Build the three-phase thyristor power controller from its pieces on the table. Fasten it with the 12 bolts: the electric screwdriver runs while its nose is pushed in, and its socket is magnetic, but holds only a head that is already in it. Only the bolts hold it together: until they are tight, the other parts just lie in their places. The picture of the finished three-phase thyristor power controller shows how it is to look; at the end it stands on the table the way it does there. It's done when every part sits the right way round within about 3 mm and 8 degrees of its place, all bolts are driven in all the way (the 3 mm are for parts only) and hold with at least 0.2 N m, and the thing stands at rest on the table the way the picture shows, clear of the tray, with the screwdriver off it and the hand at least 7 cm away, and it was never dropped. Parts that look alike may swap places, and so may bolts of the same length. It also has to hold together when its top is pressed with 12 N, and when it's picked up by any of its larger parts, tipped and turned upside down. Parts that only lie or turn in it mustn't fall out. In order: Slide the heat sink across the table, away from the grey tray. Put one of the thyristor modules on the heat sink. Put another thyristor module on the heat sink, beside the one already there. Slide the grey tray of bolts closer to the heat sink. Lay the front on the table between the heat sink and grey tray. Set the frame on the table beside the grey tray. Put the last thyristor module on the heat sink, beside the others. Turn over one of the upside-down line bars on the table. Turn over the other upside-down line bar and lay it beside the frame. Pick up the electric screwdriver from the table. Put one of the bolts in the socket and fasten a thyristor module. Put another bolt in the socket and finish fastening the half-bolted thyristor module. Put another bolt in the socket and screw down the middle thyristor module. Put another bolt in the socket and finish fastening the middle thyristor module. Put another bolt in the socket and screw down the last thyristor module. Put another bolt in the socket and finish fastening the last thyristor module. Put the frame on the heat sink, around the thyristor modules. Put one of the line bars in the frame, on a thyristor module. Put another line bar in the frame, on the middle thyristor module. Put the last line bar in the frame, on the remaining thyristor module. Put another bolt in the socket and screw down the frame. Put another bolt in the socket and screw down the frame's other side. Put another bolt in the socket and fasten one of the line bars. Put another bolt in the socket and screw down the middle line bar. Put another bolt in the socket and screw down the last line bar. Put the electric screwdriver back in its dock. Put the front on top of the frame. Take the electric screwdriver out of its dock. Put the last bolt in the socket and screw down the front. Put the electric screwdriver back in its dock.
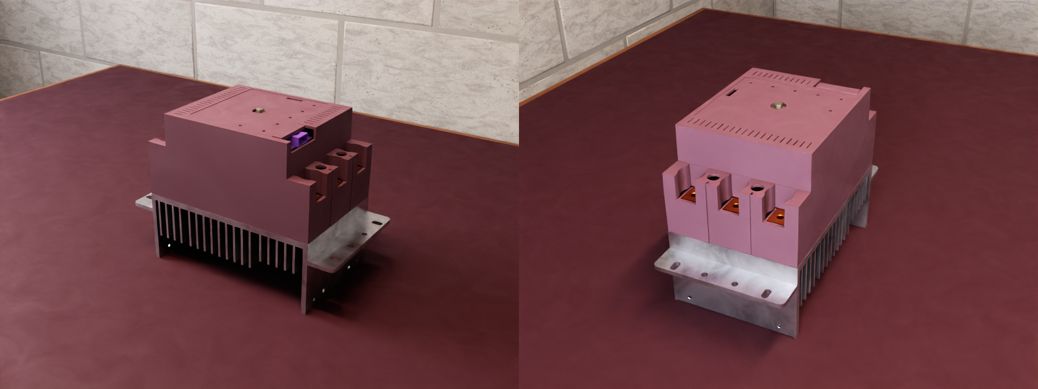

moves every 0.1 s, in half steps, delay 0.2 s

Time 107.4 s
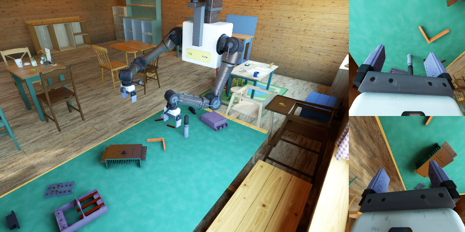C532 R419671575500600500575500434094e428633656 L496686523500600500424500565094e564666560

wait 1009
B500500502
B500499508
B500497517
B500495527
B500493536
B500491545
B499489553
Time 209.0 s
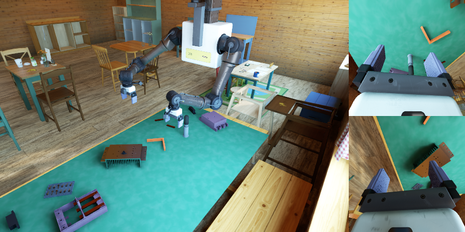C532 R420671572500600500577500437094e426633651 L499686522500600500422500563094e566666562

B498487561
B498486567
B497485572
B496485577
B495484581
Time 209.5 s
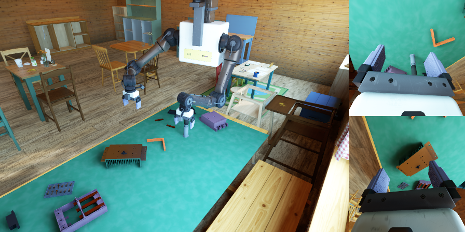C532 R430671549500600500589500454094e419633629 L518686517500600500411500545094e575666569

B494484583
B493484584
B492484585
B491485582
B490486580
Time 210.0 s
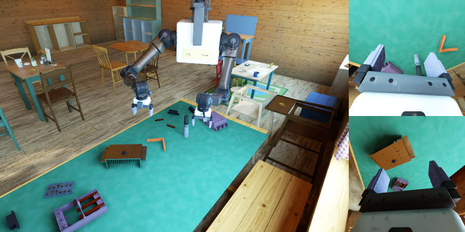C532 R453671523500600500598500482094e419633597 L546686518500600500401500517094e585666585

B490487577
B490488573
B490490567
B491492560
B492494553
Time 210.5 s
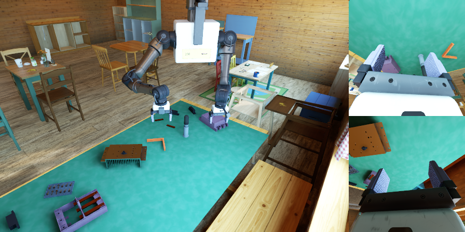C532 R480671509500600500600500509094e429633569 L571686528500600500400500491094e592666605

B493495545
B495496536
B496497527
B497499518
hold
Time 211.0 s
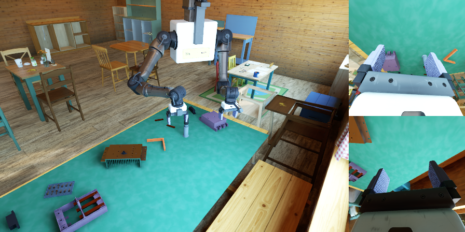C532 R505671504500600500596500529094e441633554 L590686542500600500405500470094e594666619

hold
hold
hold
hold
hold
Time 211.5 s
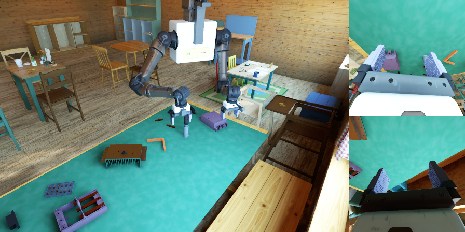C532 R509670503500600499595500532094e443633552 L592686544500600500406500467094e594666622

hold
hold
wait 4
R500506500 L500506500
R500518500e500518500 L500518500e500518500
R502532501e500534500 L502532501e500534500
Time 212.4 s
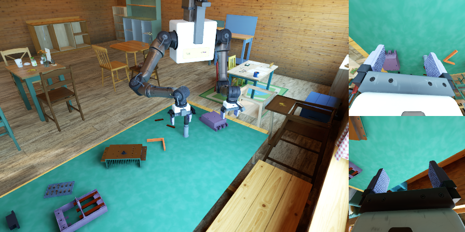C532 R509671503500600500595500532094e443633552 L593686544500600500406500467094e594666622

R500542503e500546500 L500542503e500548500
R500550500e500552500 L500550500e500552500
R500560500e500562500 L500560500e501562498
R500566500e500568497 L500566500e501572498
R500570500e497574495 L500570500e500582497
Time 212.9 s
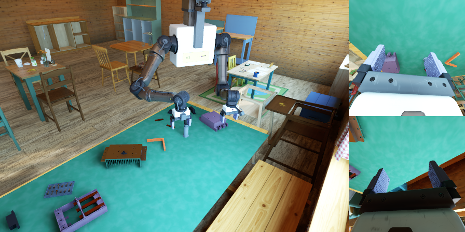C532 R509678504500600499595500532094e444642552 L593693544500600500406500467094e594674622

R500572500e495578491 L500572500e499590494
R500568500e493580486 L500568500e502596491
R500562500e490580484 L500562500e502600488
R500554500e487574481 L500554500e502600486
R500544500e487566479 L500544500e502594486
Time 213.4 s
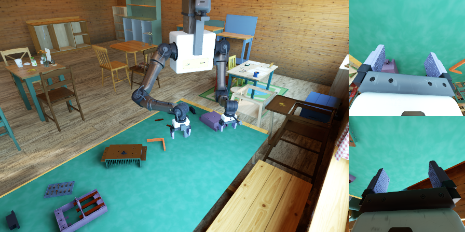C532 R509698504500600500595500532094e445658554 L593713544500600500406500467094e594687624

R500532500e485554477 L500532500e503584484
R500518500e487540479 L501518498e503568484
Re488526480 Le502550486
L498500499
R501500498
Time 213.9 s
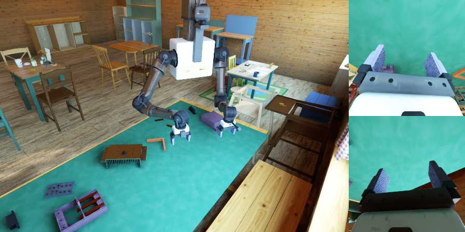C532 R509708504500600499595500532094e444669554 L593723545500600500406500467094e594699623

hold
hold
hold
hold
hold
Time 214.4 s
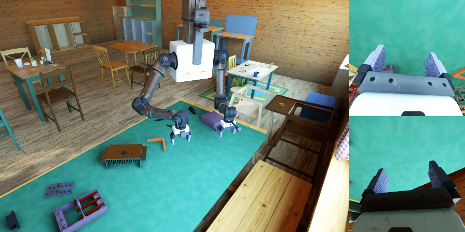C532 R509708504500600500595500532094e444671552 L593723544500600500406500467094e594702622

R500500500
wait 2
R494492501501498498462
R484472500504490498500
R467450499508482499500
R449432499511474499500e457454486
R433428502515468497500e441436487
R418438505518464494500e430428497
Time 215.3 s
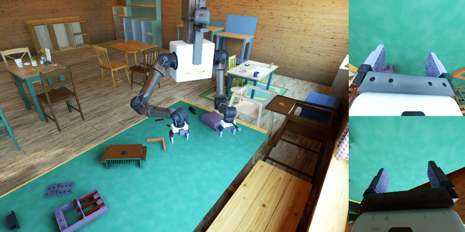C532 R506703504501600502592498539086e441668551 L593724544500600500406500467094e594702622

R408450507518462491500e426426511
R403462508515462489500
R398472507513464487500
R396486510510466488500
R394494508507470488500
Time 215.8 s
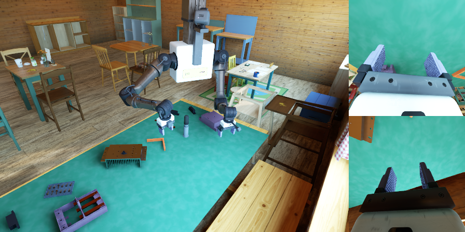C532 R487689505503599515577488562056e423651553 L593723544500600500406500467094e594703622

R394504508505472488500
R397512508500474487500
R397520508499476489500
R397522508498478490500
R397522511494478492500
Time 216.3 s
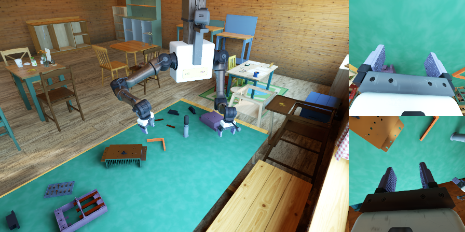C532 R457687507510597524552475582056e407641564 L593723544500600500406500467094e594703622

R399524512492478494500
R400530511491480495500
R401536506491480495500
R401538506490482497500
R401540506488482498500
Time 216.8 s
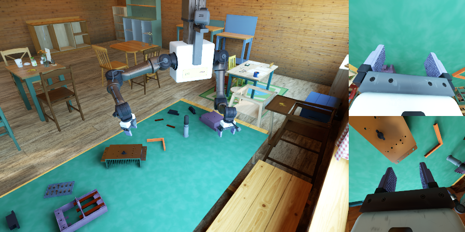C532 R431693510512597521533476591056e398630575 L592724544500600500406500467094e594703622

R401542506489482501500
R404546506487482503500
R408548504486482504500
R410552506488482505500
R408558507488482508500
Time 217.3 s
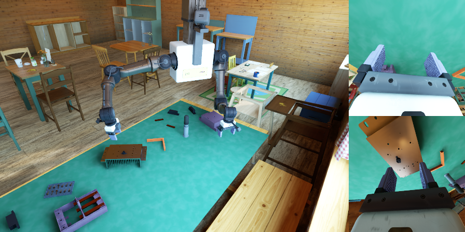C532 R405704512511598514517484597056e395625580 L593724544500600500406500467094e594703622

R411566510488484508500
R418570508488484508500
R432566506491486508500
R448556506492490506500
R466538506493494505500
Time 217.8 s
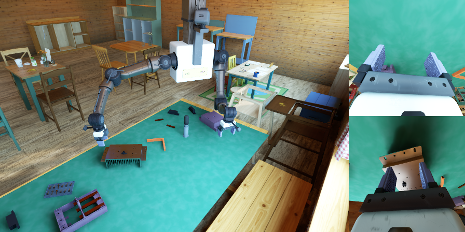C532 R381720513504600504502496600056e396632580 L592724544500600500406500467094e594703622

R485518503
R497506500 L500500500
hold
hold
hold
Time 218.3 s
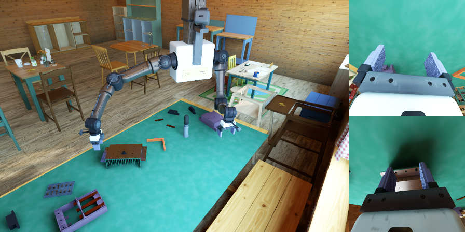C532 R373728515501600500496500600056e398638579 L593724544500600500406500467094e594703622

hold
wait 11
R500514500
R500534500
R503550500
R503552500
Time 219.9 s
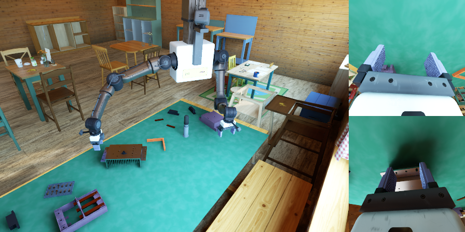C532 R373729515500600500497500600056e398639579 L593724544500600500406500467094e594703622

R503548500
R503540500
R508528499
R516514500
R518504500
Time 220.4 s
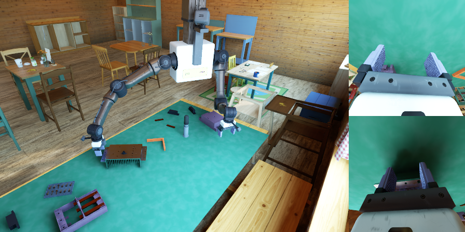C532 R374741515501600500496500600056e404651576 L593724544500600500406500467094e594703622

R517498498
R524500496501500498500
R529502496
R536502494
R541502495
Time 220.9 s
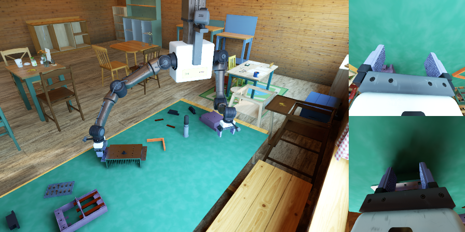C532 R376743515499600501497499600056e403651577 L592724544500600500406500467094e594703622

R544502495
R545502493
R550502492
R559500492
R567500491
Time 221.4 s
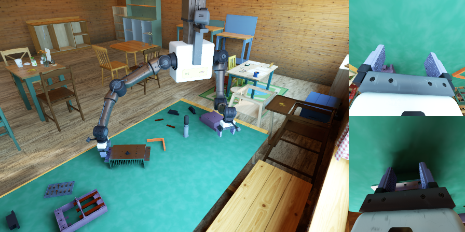C532 R383743514499600501497499600056e402649577 L592724544500600500406500467094e594703622

R571500489
R573500488
R576502487
R577502489e503498490
R577502489
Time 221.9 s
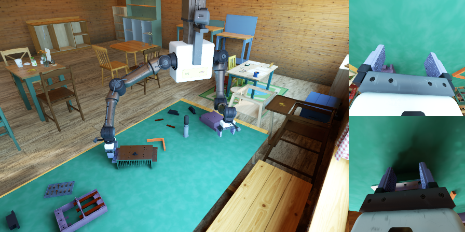C532 R396743512499600501497499600056e402648577 L592724544500600500406500467094e594703622

R577502489
R577502489
R577502489
R579502490
R579504490
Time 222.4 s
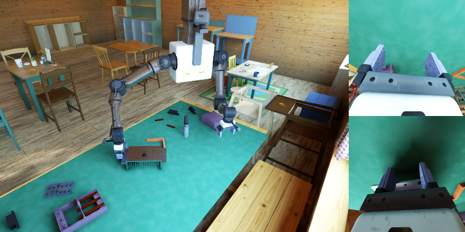C532 R411743510499600501497499600056e403648575 L592724544500600500406500467094e594704622

R579504490
R579504493
R580502494
R580502491
R581502490
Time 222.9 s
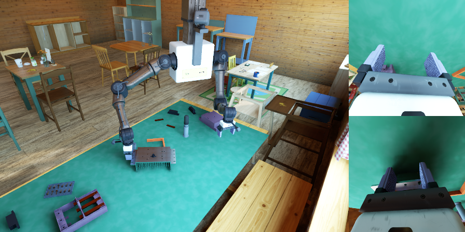C532 R427743508499600501497499600056e406652572 L592724544500600500406500467094e594704622

R580502488
R581502490
R580502491
R580504491
R580502491
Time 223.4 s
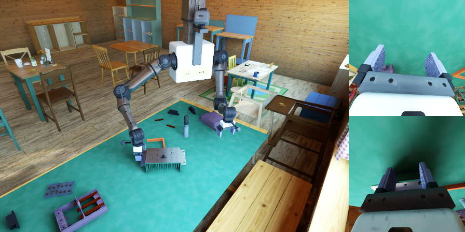C532 R441743506499600501497499600056e411657569 L592724544500600500406500467094e594704622

R580502491
R580500491
R579500490
R577500491
R576502490
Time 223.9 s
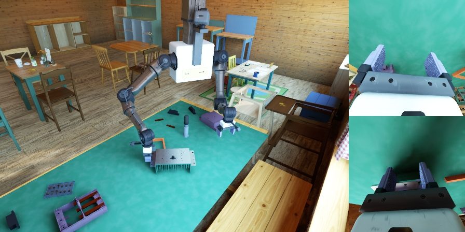C532 R458743504499600501497499600056e418662565 L592724544500600500406500467094e594704622

R574502492
R574500492
R574500492
R570500493
R562502494
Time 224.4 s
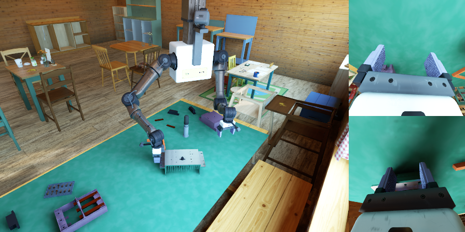C532 R473743501499600501497499600056e426667560 L592724544500600500406500467094e594704622

R555502496e528506485
R549502497
R551500498
R543500499
R531500500
